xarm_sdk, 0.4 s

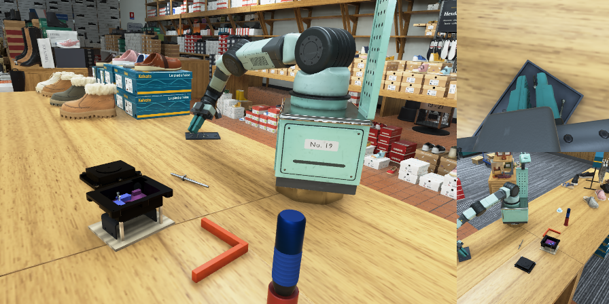R 470 -406 35, 29 61 -74, 90 -44 -1, 13. Camera 81 870 389, 17 -93 -32, -98 -19 4
arm.set_servo_cartesian([470.4, -406.1, 34.7, -179.5, -42.4, 63.4])
arm.set_gripper_position(118)

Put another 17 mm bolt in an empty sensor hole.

arm.set_servo_cartesian([472.3, -402.5, 26.3, -179.6, -47.3, 63.1])
